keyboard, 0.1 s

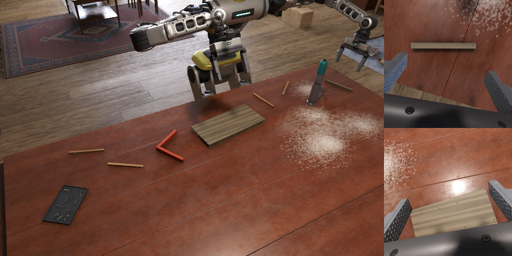R 148 580 988, 26 82 -51, -89 0 -45, 110. L 785 763 1384, -22 97 -15, -56 0 83, 110. Base. Camera 880, 0 65 76, 100 1 0

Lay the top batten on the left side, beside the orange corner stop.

L> a2 f10 s1 l1
